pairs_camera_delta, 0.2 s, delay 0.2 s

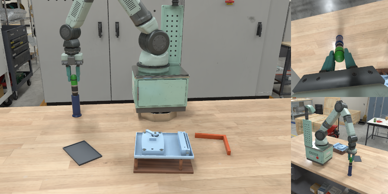R -351 -90 1298, -2 94 33, 99 -2 12, 31. Camera 573, 1 -94 -35

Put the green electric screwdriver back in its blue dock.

position x=+1 y=+1 z=+1 rotation rx=-0.1 ry=+0.1 rz=-0.4 grip=+17
